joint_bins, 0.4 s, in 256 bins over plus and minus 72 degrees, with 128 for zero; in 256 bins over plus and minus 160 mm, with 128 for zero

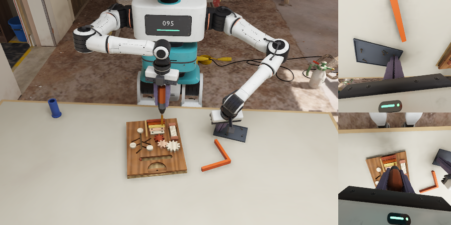R joints 96 16 -93 104 -85 88 -83, 383 -11 171, 0 -1 -100, 17 99 -1, 33. L joints 81 48 -107 91 -76 82 52, 369 252 19, -41 -9 -91, 21 -98 0, 2. Torso joints 348. Base. Camera 1364 77 975, -75 -4 -66, -6 100 0

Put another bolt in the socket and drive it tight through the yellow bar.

127 128 127 128 127 127 128 47 129 129 128 128 129 129 127 10 128 128 128 128
